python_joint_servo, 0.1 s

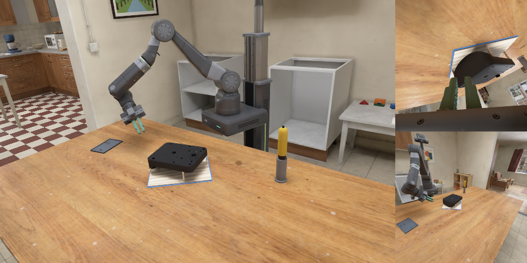R joints 13 55 71 49 78 77, 587 4 125, -3 77 -64, -92 22 32, 11. Torso joints 449. Base. Camera 958 1207 630, -45 -80 -40, -85 52 -8
arm.servo_j([0.226, 0.954, 1.239, 0.854, 1.367, 1.352])
arm.gripper.move(0.011)
torso.move(0.449)
base.move(0.000, 0.000, 0.000)

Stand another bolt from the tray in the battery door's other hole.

arm.servo_j([0.243, 0.980, 1.138, 0.716, 1.371, 1.475])
